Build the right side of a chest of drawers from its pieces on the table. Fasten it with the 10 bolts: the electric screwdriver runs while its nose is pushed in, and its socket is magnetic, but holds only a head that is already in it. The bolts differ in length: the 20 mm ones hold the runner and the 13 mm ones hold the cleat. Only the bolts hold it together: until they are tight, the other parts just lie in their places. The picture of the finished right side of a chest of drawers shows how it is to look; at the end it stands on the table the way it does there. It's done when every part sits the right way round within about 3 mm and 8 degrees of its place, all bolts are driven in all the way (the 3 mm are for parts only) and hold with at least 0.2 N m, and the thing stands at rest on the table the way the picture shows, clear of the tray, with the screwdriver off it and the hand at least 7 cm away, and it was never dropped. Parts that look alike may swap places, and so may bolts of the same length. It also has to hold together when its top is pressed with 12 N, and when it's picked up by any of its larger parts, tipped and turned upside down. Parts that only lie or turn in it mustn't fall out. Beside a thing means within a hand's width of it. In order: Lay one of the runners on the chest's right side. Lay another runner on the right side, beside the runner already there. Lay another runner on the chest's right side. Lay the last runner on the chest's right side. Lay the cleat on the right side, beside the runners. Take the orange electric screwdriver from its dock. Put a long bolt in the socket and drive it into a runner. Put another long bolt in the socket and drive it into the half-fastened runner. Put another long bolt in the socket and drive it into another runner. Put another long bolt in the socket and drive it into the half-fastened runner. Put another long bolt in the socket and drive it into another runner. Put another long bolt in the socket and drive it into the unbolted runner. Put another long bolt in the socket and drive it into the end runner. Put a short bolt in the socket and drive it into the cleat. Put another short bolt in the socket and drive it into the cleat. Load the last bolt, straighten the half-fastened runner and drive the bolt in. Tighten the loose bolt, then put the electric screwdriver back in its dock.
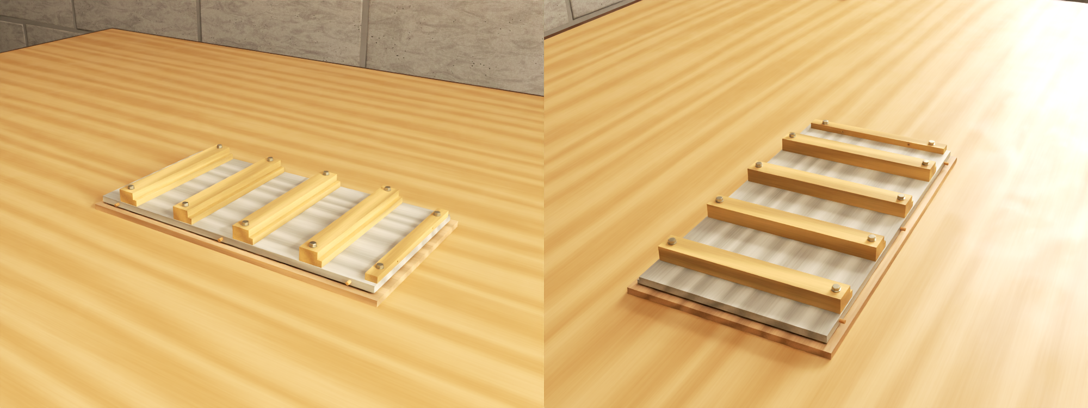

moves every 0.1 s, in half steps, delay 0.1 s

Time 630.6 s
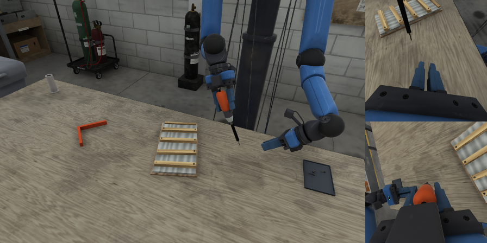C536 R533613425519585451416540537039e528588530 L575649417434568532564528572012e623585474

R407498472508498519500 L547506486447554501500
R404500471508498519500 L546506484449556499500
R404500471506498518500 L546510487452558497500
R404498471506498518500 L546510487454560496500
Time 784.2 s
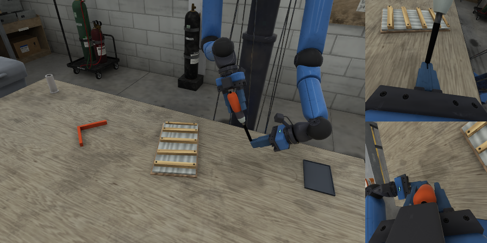C536 R546616429525582448420548537039e530590537 L564649421427559534542500591001e621585474

hold
hold
hold
L501498502
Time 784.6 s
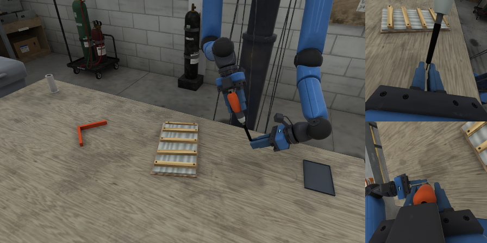C536 R546616429525582448420547537039e530589537 L564649421427559534542500591011e621585474

R500496500 L504498499
R496492501 L506496495500500500500
R490486503 L508492491499500496500
R484480505500500503500 L505488483499496488500
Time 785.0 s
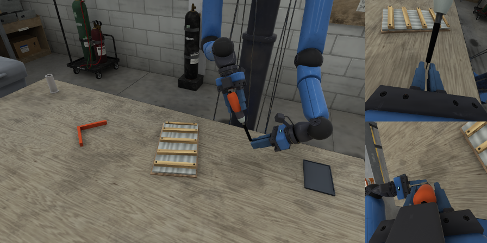C536 R546616429525582448420547537039e530589537 L564648421427559534542500591011e621584474

R469476506502498509500 L494482469496492475500
R449468507503496513500 L480476458495488461530
R428462508505494519500 L464470447492484445500
R412460508507494525500 L452466439488478436500
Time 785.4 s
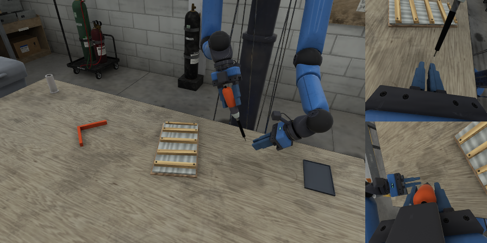C536 R539610430521584449417542536039e529589535 L563644414437572529536495593011e619584473

R405456508509492528500 L445460434482474435500
R402454511511490530500 L449460435482474438500
R402454511511490530500 L457464442482476445500
R407456512509492528500 L466468453484480457500
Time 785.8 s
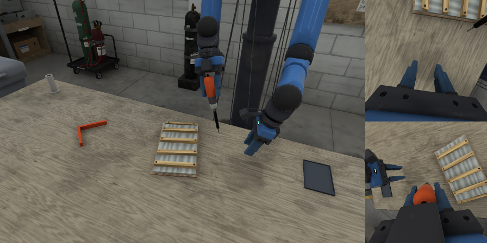C536 R519601432506590456408522532039e526587527 L552636400476596511515493599041e604577464

R419458510510492525500 L477478467488486471500
R436466509509494521500 L488486481492492483500
R456476509507496515500 L497494492497498492500
R474484505503498508500
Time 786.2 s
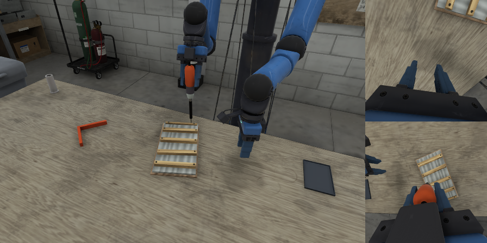C536 R501593434492593463404502527039e522584520 L546631392500600500503500600041e592568457

L501500502500500500500
hold
hold
hold
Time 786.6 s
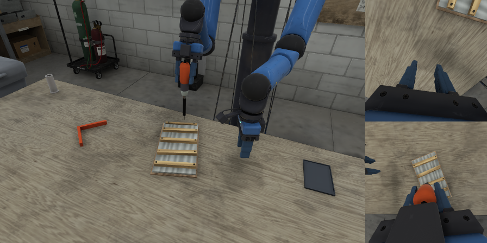C536 R497591435489593465404499526039e520584519 L546631391501600500503500600041e592567457

hold
B500498500
R501496502501498502500 B500492500
B500482500
B499472501
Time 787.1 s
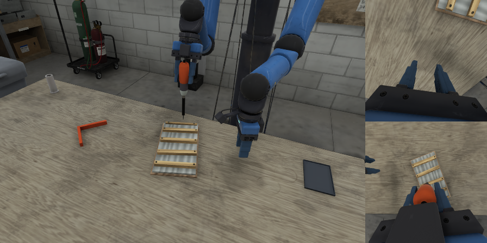C536 R496591435488593465403497526039e519584519 L545631392500600500503500600041e591567458

B499463501
B499456500
B500450500
B499446501
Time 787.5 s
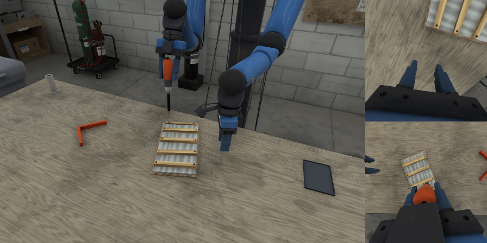C536 R480591444489593465403498526039e505584526 L528631400500600500503500600041e577567465

B499443501
B499443501
B499444501
B499447501
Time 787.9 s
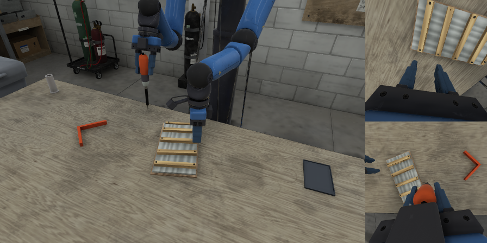C536 R457591454489593465403498525039e483584537 L506631411501600500503500600041e554567476

B500451501
B500458501
B499465500
B499475500
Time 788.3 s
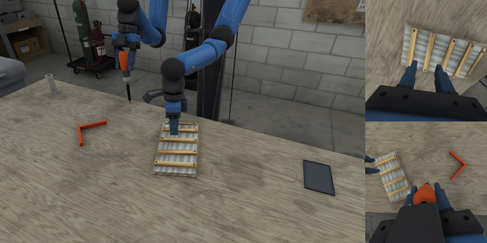C536 R438591463489593465403498525039e463584546 L487631420501600500502500600041e535567485

B500484500
hold
hold
hold
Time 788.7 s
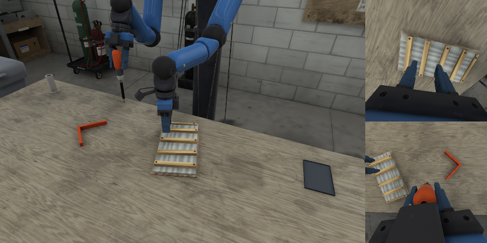C536 R433591466489593465403498525039e456584549 L482631423501600500502500600041e528567488

hold
hold
hold
hold
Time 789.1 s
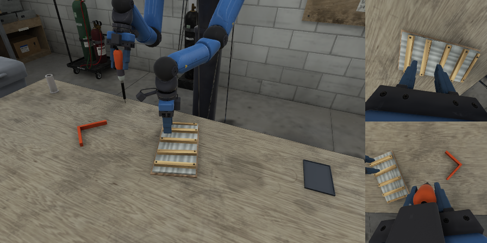C536 R434591465489593465403498525039e456584549 L483631422500600500502500600041e528567488

hold
hold
hold
hold
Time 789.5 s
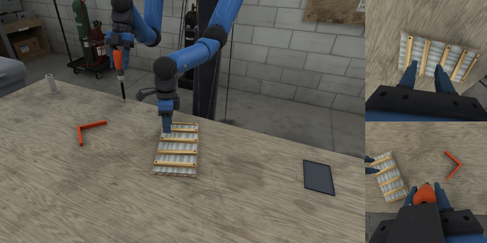C536 R434591466489593465403498525039e456584549 L483631423501600500502500600041e528567488

hold
hold
hold
hold
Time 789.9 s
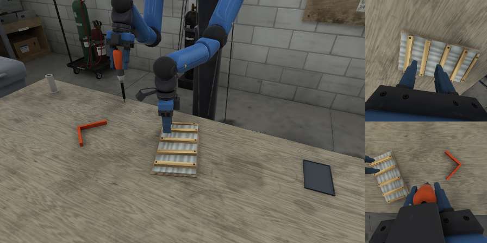C536 R434591466489593465403498525039e456584549 L483631423501600500502500600041e528567488

hold
hold
hold
hold
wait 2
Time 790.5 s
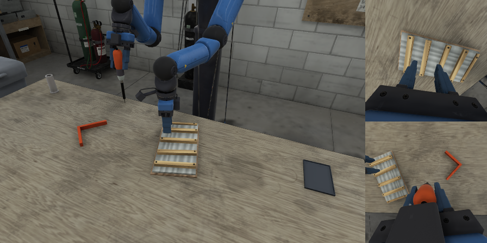C536 R434591466489593465403498525039e456584549 L483631423501600500502500600041e528567488

hold
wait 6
R501500502 L500502500
R501510502e500512500 L500512500e500512500
R500526500e499530498 L501526502e500530500
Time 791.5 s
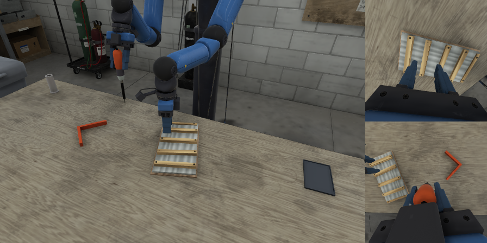C536 R434591466489593465403498525039e456584549 L483631422501600500502500600041e528567488

R500540500e499544498 L501540502e501546502
R500548500e499552498 L500550500e500554500
R500552500e499558498 L500554500e500558500
R501548502e499558496 L500550500e500558500
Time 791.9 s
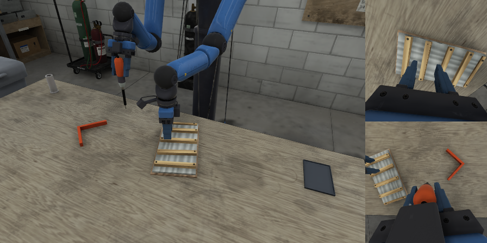C536 R434600466489593465403498525039e456592550 L483640423500600500502500600041e528576488

R501538502e498552494 L500540500e499554498
R501524502e498540491 L500526500e499542498
L500510500
hold
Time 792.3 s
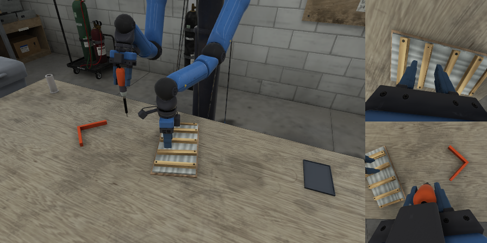C536 R434609466489593465403498525039e456602549 L483650423500600500502500600041e528586488

R501498502
hold
hold
hold
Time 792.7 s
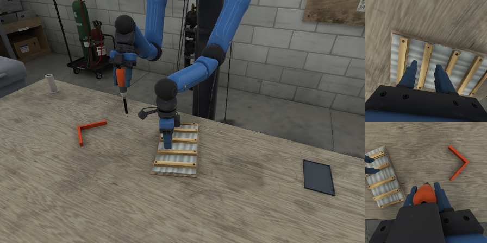C536 R434610466489593465403498525039e456602549 L483650423500600500502500600041e528586488

hold
hold
hold
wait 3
L500500500
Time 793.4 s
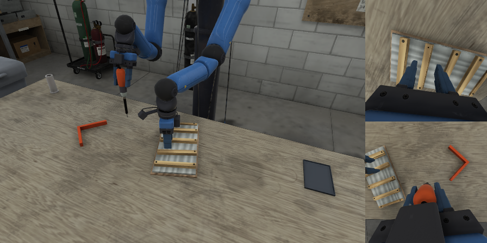C536 R434610466489593465403498525039e456602549 L483650423501600500502500600041e528586488

hold
hold
hold
hold
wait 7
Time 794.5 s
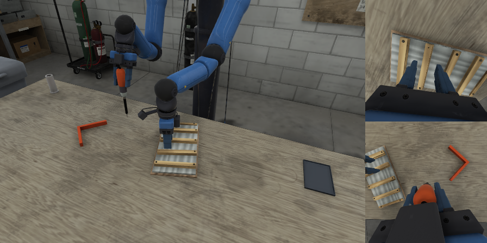C536 R434610466489593465403498525039e456602549 L483650422501600500502500600041e528586488

hold
hold
hold
hold
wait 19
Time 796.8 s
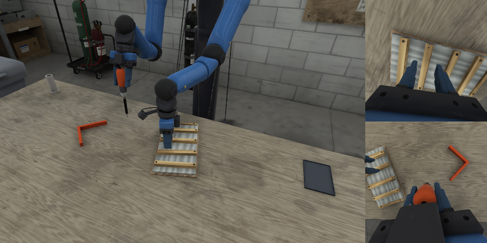C536 R434610466489593465403498525039e456602549 L483650422501600500502500600041e528586488

hold
hold
hold
hold
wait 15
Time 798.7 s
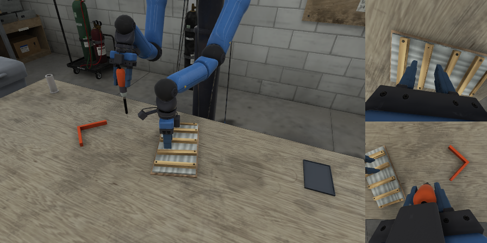C536 R434610466489593465403498525039e456602549 L483650422501600500502500600041e528586488

hold
hold
hold
hold
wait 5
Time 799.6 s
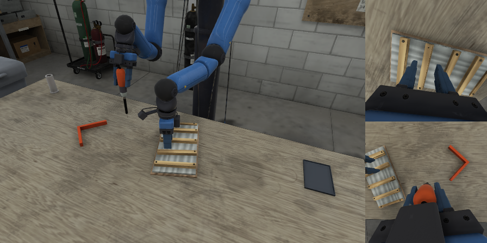C536 R434610466489593465403498525039e456602549 L483650422501600500502500600041e528586488

hold
hold
hold
hold
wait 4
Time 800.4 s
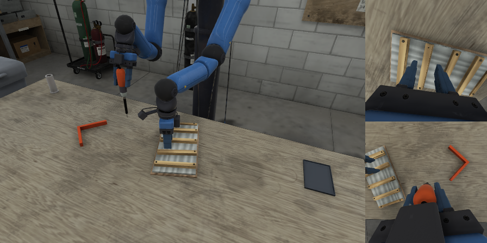C536 R434610466489593465403498525039e456602549 L483650422501600500502500600041e528586488

hold
hold
hold
hold
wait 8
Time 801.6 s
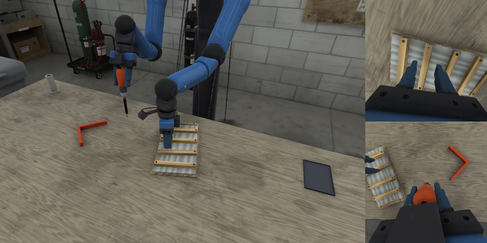C536 R434610466489593465403498525039e456602549 L483650422501600500502500600041e528586488

hold
hold
hold
hold
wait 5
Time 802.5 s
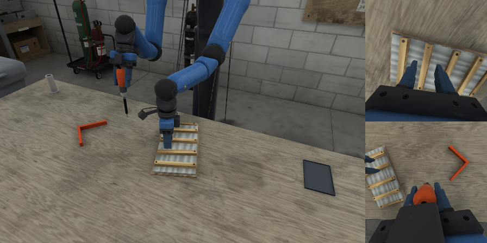C536 R434610466489593465403498525039e456602549 L483650422501600500502500600041e528586488

hold
hold
hold
hold
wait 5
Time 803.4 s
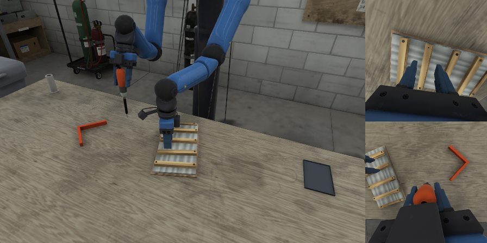C536 R434610466489593465403498525039e456602549 L483650422501600500502500600041e528586488

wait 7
L498504501
L497512502
L492524503
L487532503
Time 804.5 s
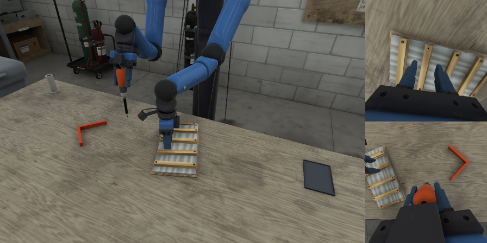C536 R434610466489593465403498525039e456602549 L482651423501600500502500600041e528586488

L487534503500502500500
L490532503
L497526502
L500518500
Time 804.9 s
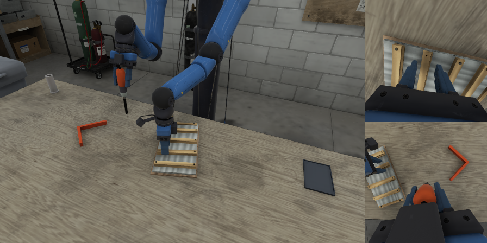C536 R434610466489593465403498525039e456602549 L480659423501600500503500600041e525583487

L502512499
L502508499
hold
hold
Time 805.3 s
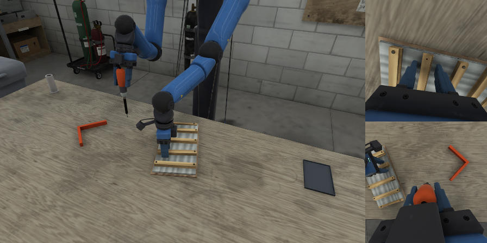C536 R434610466489593465403498525039e456602549 L480662423501600500503500600041e525582486

L501500502500500500460
L501500502500500500460
L500500500500500500460
hold
hold
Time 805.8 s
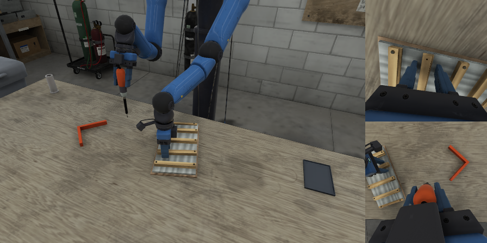C536 R434610466489593465403498525039e456602549 L480663423501600500503500600041e525582485

L501498502500500500468
hold
hold
hold
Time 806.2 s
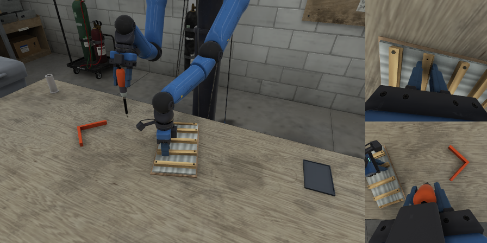C536 R434610465489593465403498525039e456602549 L480662423501600500503500600021e525582486

hold
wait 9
L501498502498500501500
hold
L500496500500500503500
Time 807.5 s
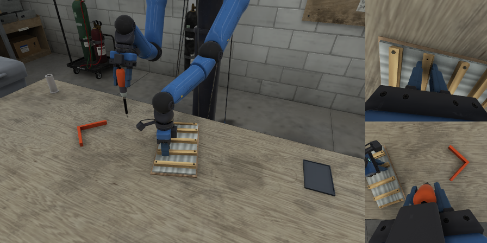C536 R434610465489593465403498525039e456602549 L480662423501600500503500600021e525582486

hold
L500496500499500506500
L500494500
hold
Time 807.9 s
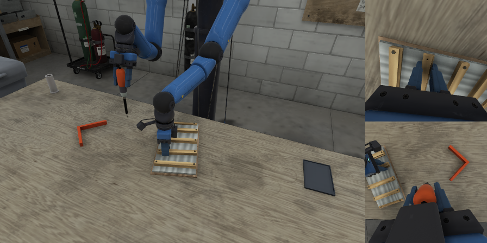C536 R434610466489593465403498525039e456602549 L480662423499600500503500600021e526583486

hold
hold
hold
hold
hold
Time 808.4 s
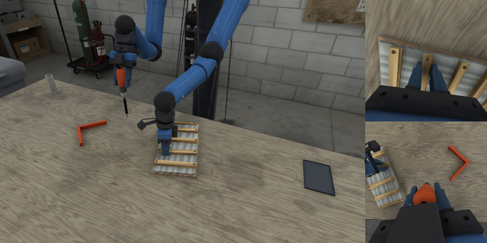C536 R434610466489593465403498525039e456602549 L480662423499600500503500600021e526583486

hold
hold
hold
hold
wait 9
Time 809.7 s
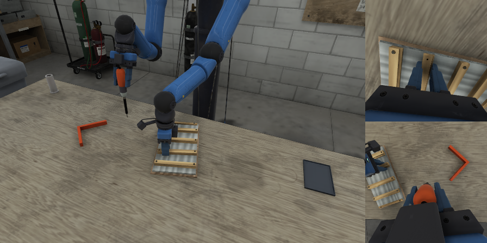C536 R434610466489593465403498525039e456602549 L480662423498600500503500600021e526583486

hold
hold
hold
hold
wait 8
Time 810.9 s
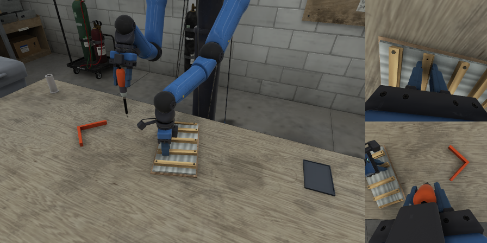C536 R434610466489593465403498525039e456602549 L480662423498600500503500600021e526583486

hold
hold
hold
hold
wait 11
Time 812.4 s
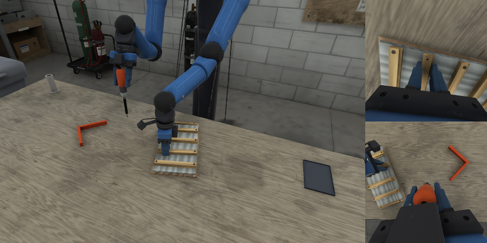C536 R434610466489593465403498525039e456602549 L480662423498600500503500600021e526583486

hold
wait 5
L500500500
hold
L500500500499500498500
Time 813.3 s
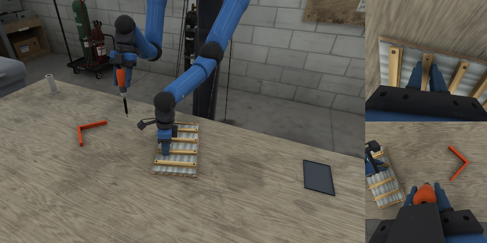C536 R434610466489593465403498525039e456602549 L480662423499600500503500600021e526583486

L500502500
hold
L498500501500500500500
hold
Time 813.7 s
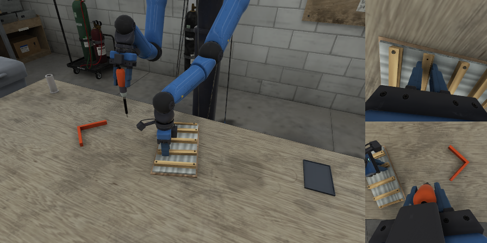C536 R434610466489593465403498525039e456602549 L480662423500600500503500600021e525582486

L500500500499500498519
hold
hold
hold
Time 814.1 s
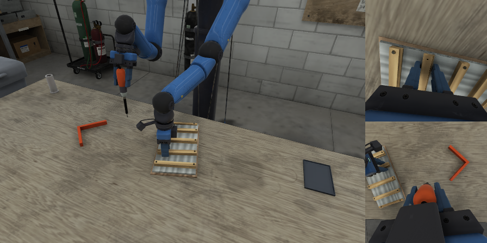C536 R434610466489593465403498525039e456602549 L480662423500600500503500600035e525582485

hold
L501494502
L501486502
L507476499500504500500
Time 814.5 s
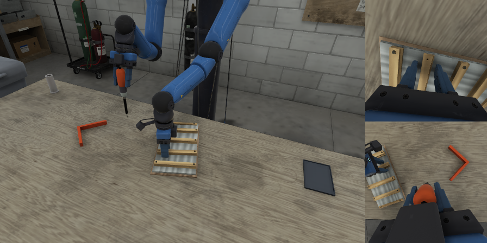C536 R434610466489593465403498525039e456602549 L480662423501600500503500600040e525582486

L519468498500508500500
L540466496500518500500
L561472493500530500474
L581482490500540500500
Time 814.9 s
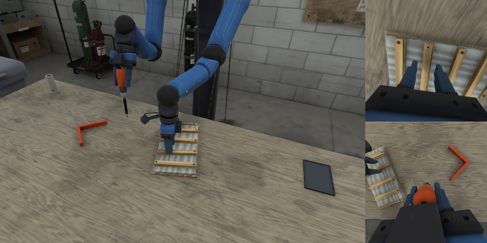C536 R434610466489593465403498525039e456602549 L486655422501600499514501599040e529586488

L595490489500546500500
L593496488502544499500
L581498490502538499500
L558496493500528500500
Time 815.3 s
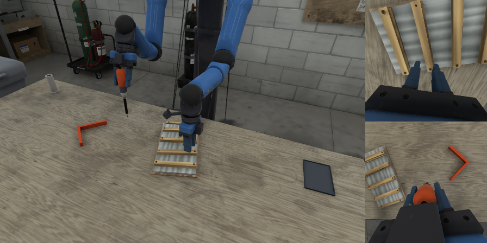C536 R434610466489593465403498525039e456602549 L506653419500600500545500589021e539593492

L536496497500518500500
L519498498
hold
hold
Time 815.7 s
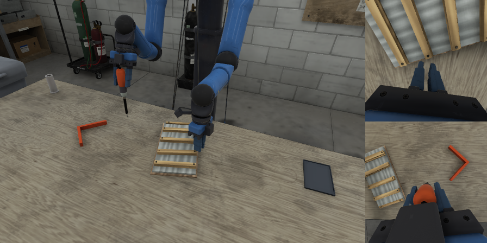C536 R434610466489593465403498525039e456602549 L513653419500600500555500583014e544595492

hold
hold
hold
hold
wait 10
